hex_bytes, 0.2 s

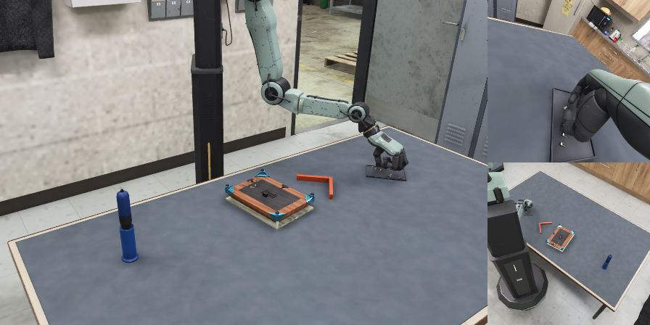R 577 825 1613, 11 99 -1, 81 -9 -59, 8, tips 22 37 128, 24 75 131, 8 52 89, -14 49 79. Base. Camera 836, 0 44 90, 100 -1 0

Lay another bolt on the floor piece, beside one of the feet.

8008027F0800800800EF2800800800800800800800800800800800800800800800
